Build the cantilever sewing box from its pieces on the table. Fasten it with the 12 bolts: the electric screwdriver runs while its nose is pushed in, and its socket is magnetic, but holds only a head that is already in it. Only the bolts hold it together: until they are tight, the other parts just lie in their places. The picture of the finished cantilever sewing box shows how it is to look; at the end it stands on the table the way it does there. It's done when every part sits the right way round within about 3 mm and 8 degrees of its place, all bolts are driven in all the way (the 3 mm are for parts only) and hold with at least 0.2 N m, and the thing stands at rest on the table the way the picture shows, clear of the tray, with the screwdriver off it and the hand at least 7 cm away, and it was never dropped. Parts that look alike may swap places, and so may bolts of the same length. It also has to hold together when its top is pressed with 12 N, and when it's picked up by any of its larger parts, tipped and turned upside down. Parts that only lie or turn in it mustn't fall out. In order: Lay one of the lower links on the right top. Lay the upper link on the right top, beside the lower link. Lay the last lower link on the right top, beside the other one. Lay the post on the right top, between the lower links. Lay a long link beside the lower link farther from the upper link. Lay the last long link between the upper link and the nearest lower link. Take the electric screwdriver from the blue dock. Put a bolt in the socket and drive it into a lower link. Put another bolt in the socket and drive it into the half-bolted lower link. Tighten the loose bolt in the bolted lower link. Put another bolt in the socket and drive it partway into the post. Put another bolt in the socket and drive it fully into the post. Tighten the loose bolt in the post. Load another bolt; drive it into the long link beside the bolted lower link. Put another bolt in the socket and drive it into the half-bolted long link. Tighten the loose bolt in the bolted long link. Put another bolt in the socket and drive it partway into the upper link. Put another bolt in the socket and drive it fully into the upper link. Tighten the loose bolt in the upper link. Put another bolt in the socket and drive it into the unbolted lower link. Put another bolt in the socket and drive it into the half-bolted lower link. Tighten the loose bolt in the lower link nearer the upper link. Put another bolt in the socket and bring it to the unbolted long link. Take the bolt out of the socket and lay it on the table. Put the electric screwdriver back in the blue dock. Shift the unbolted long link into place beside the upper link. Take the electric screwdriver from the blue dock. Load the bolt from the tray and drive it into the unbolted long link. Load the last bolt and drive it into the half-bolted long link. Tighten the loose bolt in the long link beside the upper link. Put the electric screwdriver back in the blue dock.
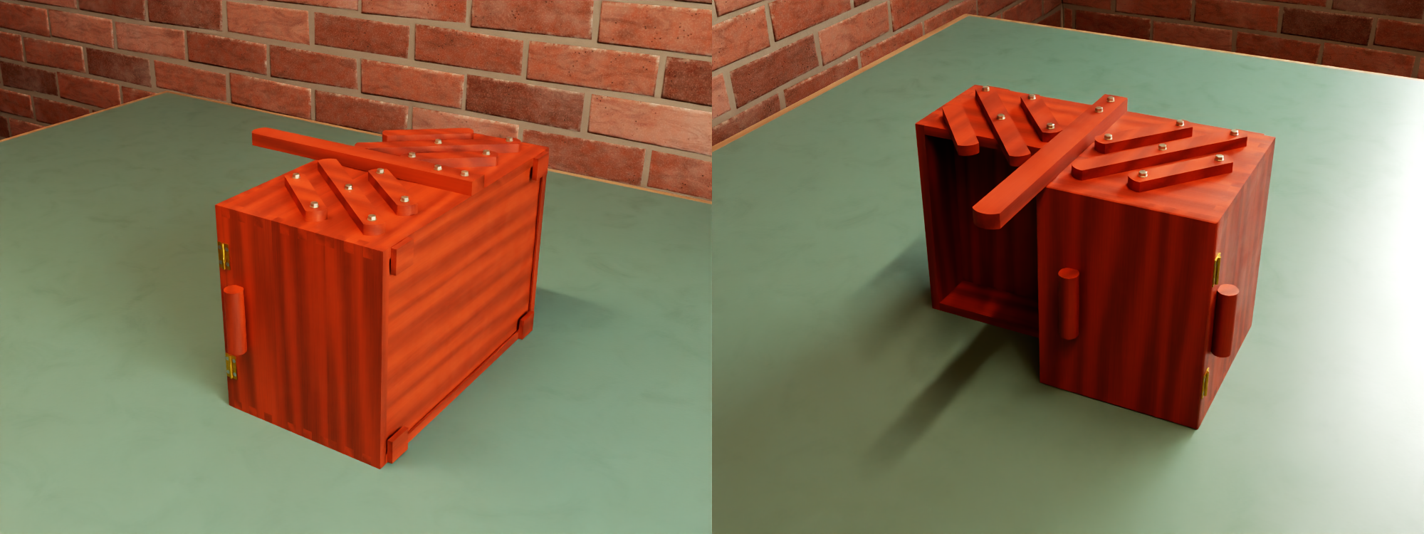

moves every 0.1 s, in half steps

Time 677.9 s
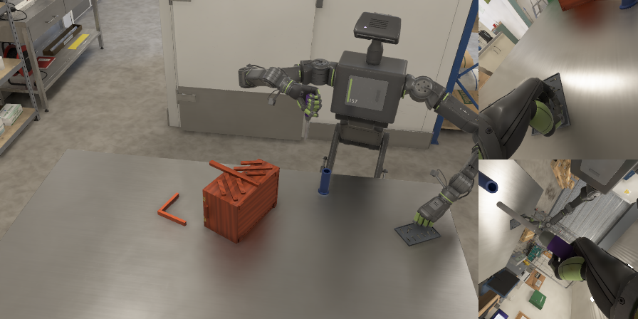C537 R573731635535523409590517539000t536563603i519535571m506534570r491531565l479538555e512744731 L680831595493599508587503549000t518459606i519447608m506456565r490458558l478459553e752768658

Ri502509486m500509488r499512487 L492454509500522497500t501494497r500499498
L483464514500536500500m500500498l500499499
L477482519500546500500i501506497
L474494522500552500500l500500499
L475498523500554500500
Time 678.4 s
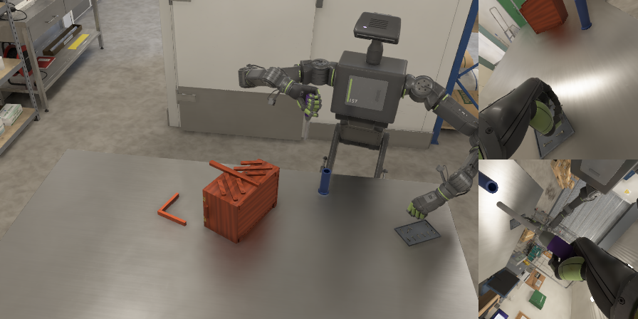C537 R572731635535523409590517539000t536563603i520535571m506534570r491531565l479538555e512744731 L675825600497600509599502512000t518459606i519447608m506455563r490457556l478458551e748769654

L474500524500554500500
L474500524502554499500
Rm499509489 L475500523500554497500
L475500523499554498500
L475500523500554500500e453504469
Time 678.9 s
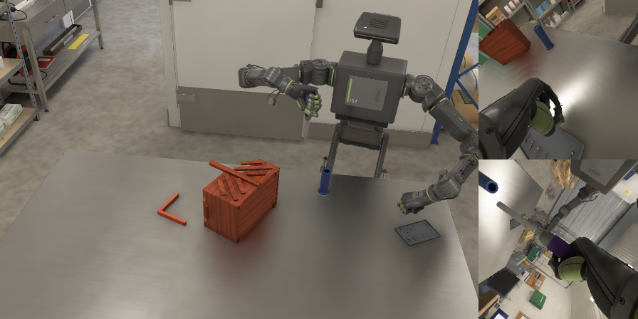C537 R572731635535523409590517539000t536563603i520535571m505534570r491531565l479538555e512744731 L668826606503600509592501462000t518460606i519447608m506455563r490457556l478459551e737774646

L476500525502554499500
L475500523499554498500
L474502524499554498500
L475504523499554498500
L477510522502552499500
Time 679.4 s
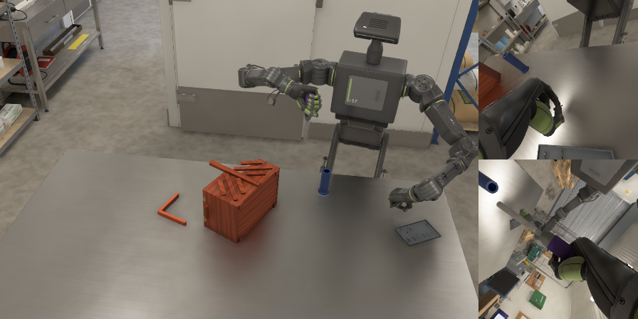C537 R572731635535523409591517539000t536563603i520535571m505534570r491531565l479538555e512744731 L662827612508600506562500421000t518460606i519447608m506455563r490457556l478459551e724775639

L483518517502538499500
Rm500509488 L493526511500520500500
L499526506
Ri501509486 L503522503t501495497i501504497
L501514502t500498499i500502499
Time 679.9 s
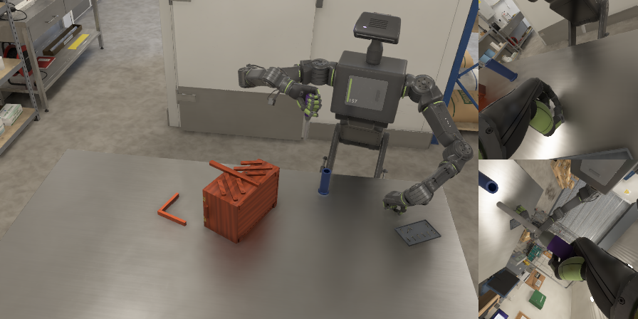C537 R572731635535523409590517539000t536563603i520535571m505534570r491531565l479538555e512744731 L660834613509599506551500414000t518460606i519447608m506455563r490457556l478459551e718777638

Lt500501500i500499500
Lt500503500i500497500
Lt500505500i499495500
Lt500504500i499495500m500500502r500501502l500501501
Lm500500506r500500504l501503503
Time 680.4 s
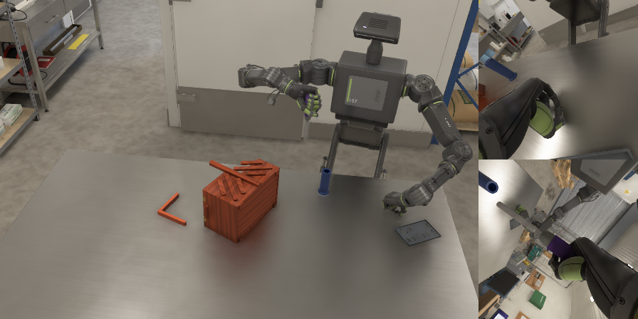C537 R572731635535523409591517539000t536563603i519535571m505534570r491531565l479538555e512744731 L660834613509599506551500414000t518464606i518442608m506455564r490458557l478459551e717778638

Rm501509488 Lr500502506l501502505
Lm500501504r500501503
Lm500500502r500500502
Rr498512487 Lm500500502r500502503l500500502
Lm500500502
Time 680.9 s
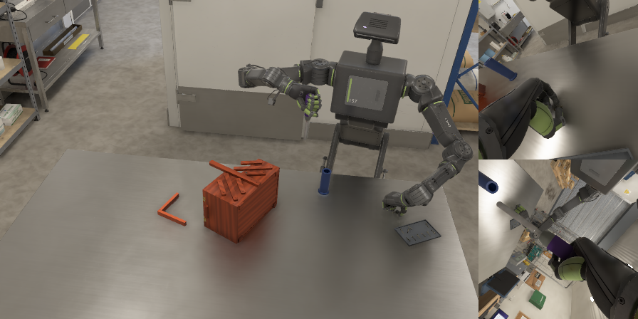C537 R572731635535523409590517539000t536563603i519535571m506534570r491531565l479538555e512744731 L660834613509599506551500414001t518464606i518441608m506456570r490460563l478461557e717778638

Lm500500502r500501503l500500502
Lm500500502r500500502
Ri502509486m500509489 Lm500500502l501500502
Lm500500502
Lm500500502
Lm500500502
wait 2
Rm499509488r499512486 L503496503
hold
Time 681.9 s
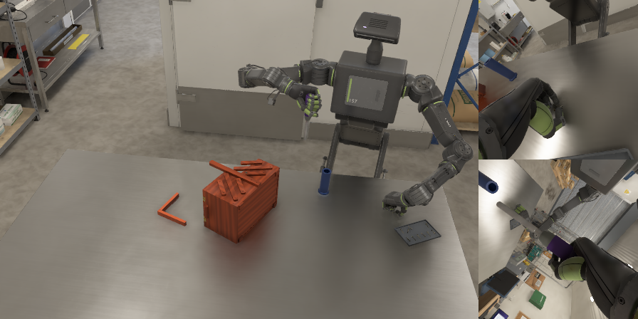C537 R572731635535523409590517539000t536563603i520535571m505534570r491531565l479538555e512744731 L660834613509599505551500414001t518464606i518441608m506457574r490460566l479461559e717778638

L501490502
L501476502499494498500
L501470502498480501500
L504476502498456504500e551490518
L508488504497434505500
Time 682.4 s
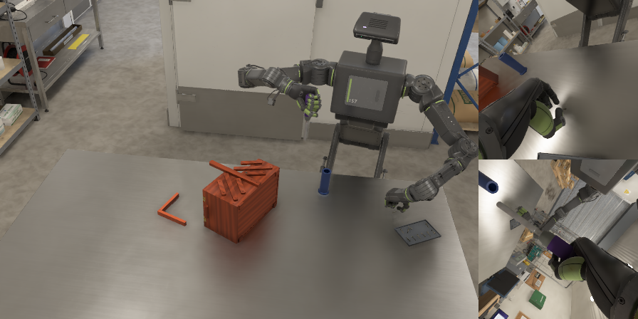C537 R572732635535523409590517539000t536563603i520535571m505534570r491531565l479538555e512744731 L660829613506600506569500428001t518464606i518441608m506457574r490460566l479461559e723776640

L511494504495426507500
Rm500509489 L511496504495426507500
L508496504495426507500
L507498505496426508500
Rr499512487 L507498505496424508500
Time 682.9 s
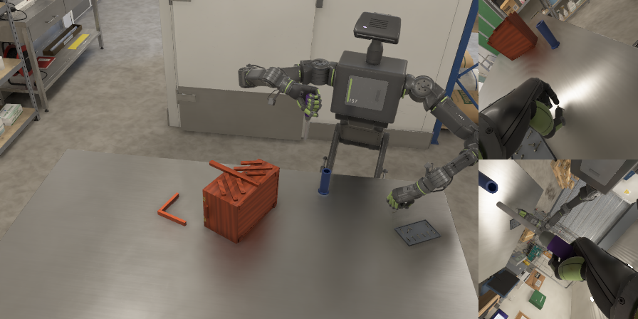C537 R572731635535523409590517539000t536563603i520535571m505534570r491531565l479538555e512744731 L662829614497600503599503490001t518464606i518441608m506457574r490460566l479461559e743774652

L507498505498424507500
L507500505498426507500
Rm501509488 L507500505499428508500
L505498506502428509500e525500534
L505496506503428510500
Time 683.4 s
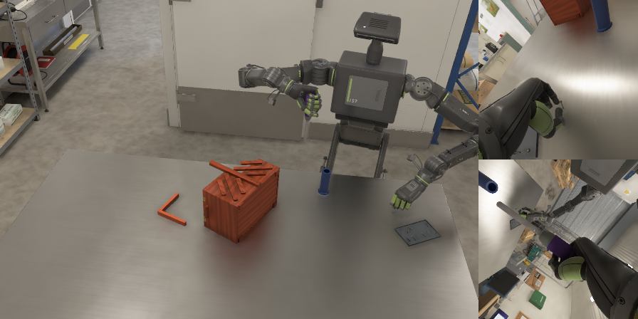C537 R572731635535523409590517539000t536563603i520535571m506534570r491531565l479538555e512744731 L663829615490599499583509554001t518464606i518441608m506457574r490460566l479461559e754770662

L507498505503426510500
L507500502506426511500
L505500503507424512500
L507498502507426512500
Ri501509486m500509489 L508498504507424512500
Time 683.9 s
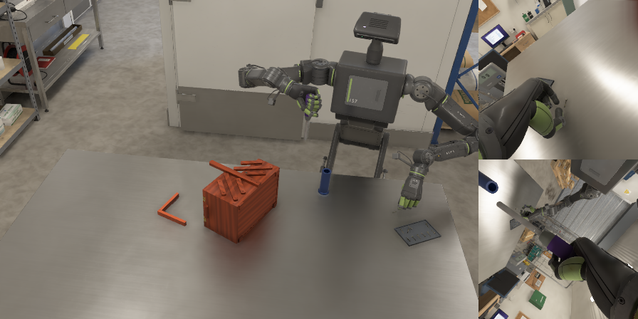C537 R572731635535523409590517539000t536563603i520535571m506534570r491531565l479538555e512744731 L664828615481598495529511595001t518464606i518441608m506457574r490460566l479461559e753781670

L508500504507424512500
L507500505507426512500
L507500505510430512500
L505500503509436511500
Rm499509488 L504502505508446509500
